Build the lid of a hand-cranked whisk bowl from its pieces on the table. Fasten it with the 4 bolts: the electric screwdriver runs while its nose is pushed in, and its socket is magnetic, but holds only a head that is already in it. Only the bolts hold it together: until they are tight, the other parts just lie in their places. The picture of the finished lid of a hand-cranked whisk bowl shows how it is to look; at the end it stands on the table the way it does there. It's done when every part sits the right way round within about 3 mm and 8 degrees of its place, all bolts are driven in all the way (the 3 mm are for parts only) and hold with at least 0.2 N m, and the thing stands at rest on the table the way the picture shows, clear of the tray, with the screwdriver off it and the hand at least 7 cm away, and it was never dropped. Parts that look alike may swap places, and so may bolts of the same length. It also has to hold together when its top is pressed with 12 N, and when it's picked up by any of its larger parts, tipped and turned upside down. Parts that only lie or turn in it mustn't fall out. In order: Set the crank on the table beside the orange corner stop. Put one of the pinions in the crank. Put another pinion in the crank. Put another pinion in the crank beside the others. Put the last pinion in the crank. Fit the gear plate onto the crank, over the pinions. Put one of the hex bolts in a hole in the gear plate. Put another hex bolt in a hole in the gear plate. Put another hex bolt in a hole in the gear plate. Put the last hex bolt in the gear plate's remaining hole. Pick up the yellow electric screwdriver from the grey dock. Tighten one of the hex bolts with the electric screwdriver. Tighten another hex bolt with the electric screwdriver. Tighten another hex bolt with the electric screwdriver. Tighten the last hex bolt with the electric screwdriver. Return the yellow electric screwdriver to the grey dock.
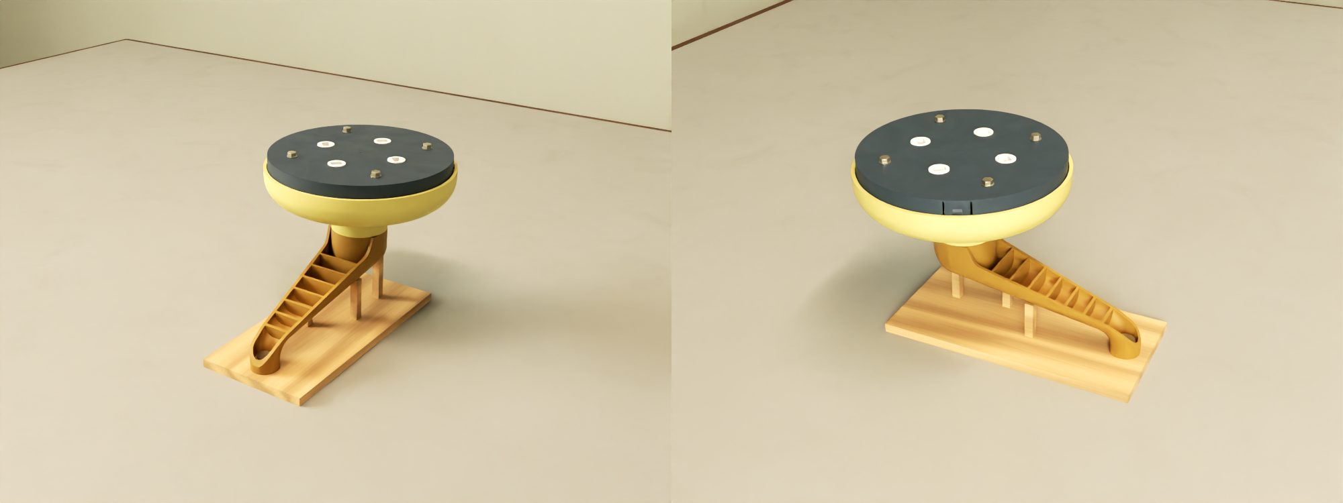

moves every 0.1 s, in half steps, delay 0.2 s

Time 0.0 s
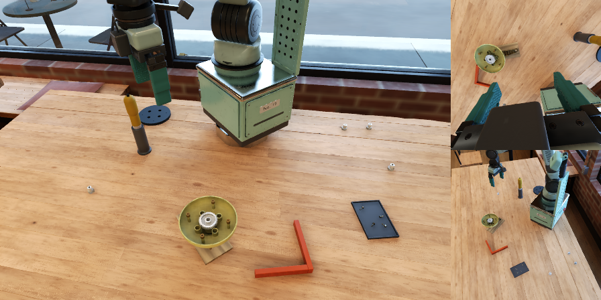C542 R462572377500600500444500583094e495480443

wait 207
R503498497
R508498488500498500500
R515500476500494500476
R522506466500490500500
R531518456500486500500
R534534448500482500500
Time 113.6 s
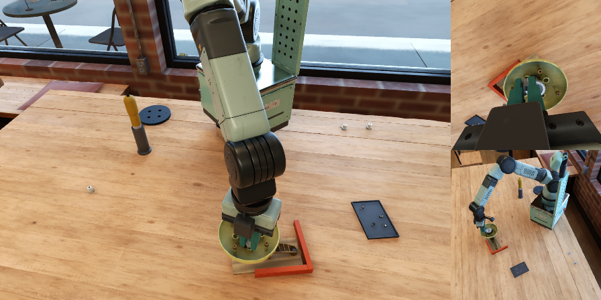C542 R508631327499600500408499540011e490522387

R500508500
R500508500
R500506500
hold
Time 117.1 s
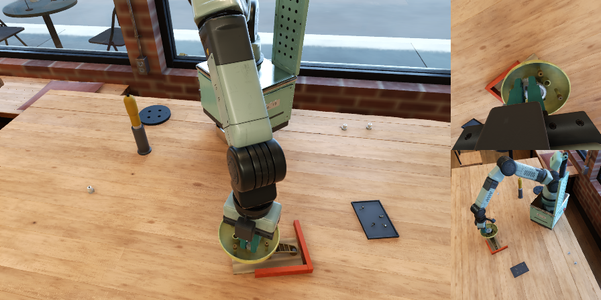C542 R509635327498600500408498540011e494522387

hold
R500500500
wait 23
R500500500500500500508
hold
hold
hold
hold
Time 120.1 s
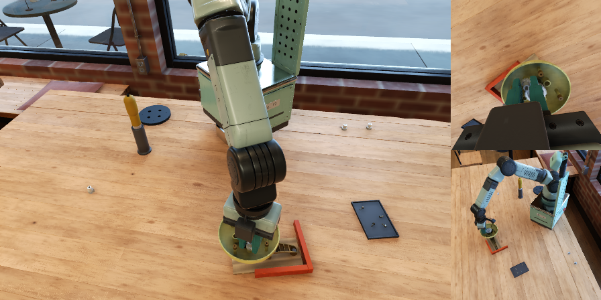C542 R509635327498600500408499540019e494522386

hold
hold
hold
hold
Re509498500
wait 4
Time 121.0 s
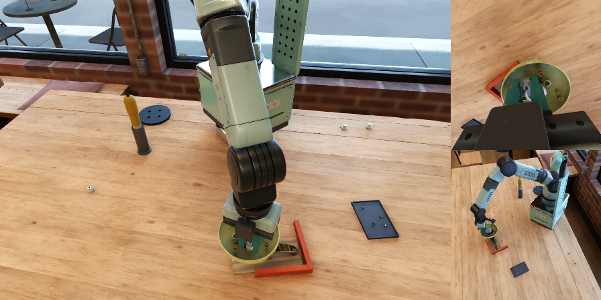C542 R509635327498600500408499540019e495522386

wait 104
R500498500
R500494500
R501486502
R502478505500498500500
R502480505e487488510
R502490504e469502503
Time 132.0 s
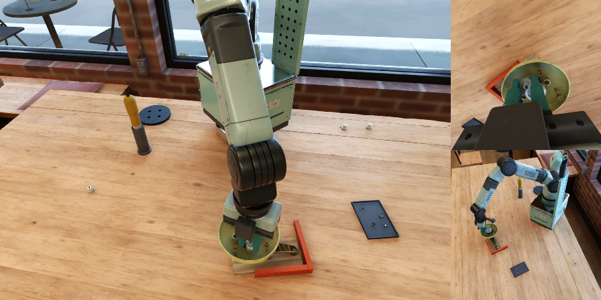C542 R509634327498600500408499540019e495521387

Re456514500
Re451520498
Re449524499
Re449526499
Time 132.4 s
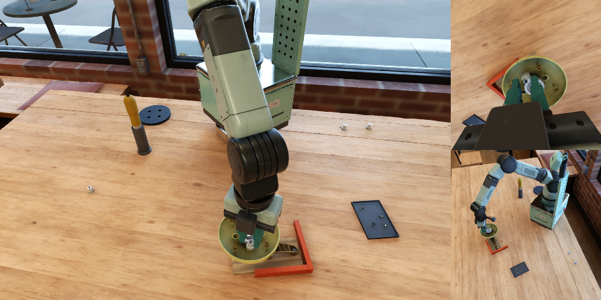C542 R509631328498600500408498539019e490521388

R502498504500500500505e454524501
R510482517500496500500
R523468536500492500500e492470521
R533460555500488500500
